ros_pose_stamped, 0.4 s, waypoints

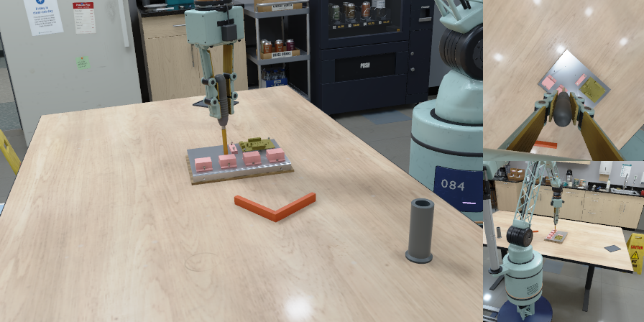R 355 -563 176, 0 0 -100, -93 37 0, 31. Base. Camera 1488 56 550, -83 -42 -38, -43 90 -6
pose: {position: {x: 0.3547, y: -0.5630, z: 0.1758}, orientation: {x: 0.562, y: -0.827, z: 0.001, w: 0.000}}
gripper: {position: 0.0308}
base: {forward: 0.0000, left: 0.0000, turn_left: 0.000}

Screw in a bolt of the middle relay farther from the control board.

pose: {position: {x: 0.3546, y: -0.5632, z: 0.1711}, orientation: {x: 0.562, y: -0.827, z: 0.002, w: 0.001}}
gripper: {position: 0.0005}
base: {forward: 0.0001, left: 0.0000, turn_left: 0.000}
